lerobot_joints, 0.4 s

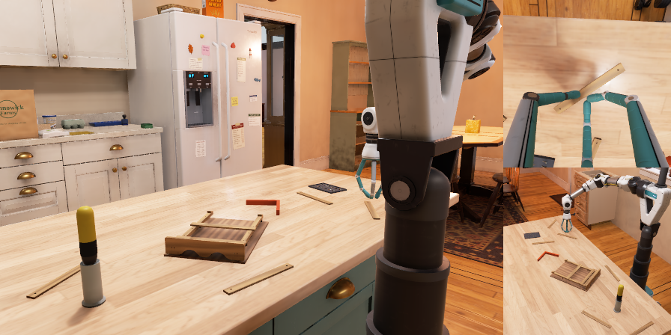R joints 54 79 -86 65 -82 58 101, 409 -636 49, 0 0 -100, 46 89 0, 10, tips 0 -22 195, 5 3 191, -5 3 191. Torso joints 456. Base. Camera -252 648 446, 69 -69 -20, -71 -70 -1
{"j1.pos": 54.1, "j2.pos": 79.5, "j3.pos": -86.2, "j4.pos": 65.2, "j5.pos": -82.1, "j6.pos": 58.2, "j7.pos": 101.1, "grip.pos": 6, "thumb_x.pos": 0.0, "thumb_y.pos": -21.9, "thumb_z.pos": 195.0, "index_x.pos": 5.5, "index_y.pos": 3.1, "index_z.pos": 191.4, "middle_x.pos": -5.5, "middle_y.pos": 3.1, "middle_z.pos": 191.4, "t1.pos": 455.6, "forward.pos": 0.0, "left.pos": 0.0, "turn_left.pos": 0.0}

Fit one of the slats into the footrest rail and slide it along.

{"j1.pos": 52.0, "j2.pos": 77.4, "j3.pos": -86.9, "j4.pos": 62.8, "j5.pos": -80.9, "j6.pos": 55.9, "j7.pos": 115.2, "grip.pos": 29, "thumb_x.pos": 0.0, "thumb_y.pos": -30.2, "thumb_z.pos": 195.2, "index_x.pos": 22.2, "index_y.pos": 12.6, "index_z.pos": 194.8, "middle_x.pos": -22.3, "middle_y.pos": 12.7, "middle_z.pos": 194.6, "t1.pos": 455.6, "forward.pos": 0.0, "left.pos": 0.1, "turn_left.pos": 0.0}
